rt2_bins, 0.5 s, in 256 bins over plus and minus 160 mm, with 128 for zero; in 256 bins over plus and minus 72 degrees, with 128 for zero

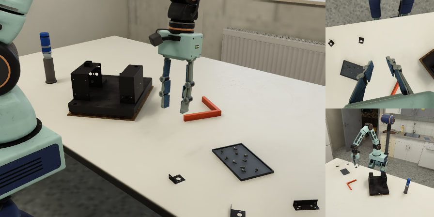R 426 -119 145, -13 -2 -99, -15 99 0, 47. Base. Camera -203 -670 514, 66 62 -42, 69 -73 0

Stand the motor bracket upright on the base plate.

0 72 76 93 129 119 103 175 128 128 128
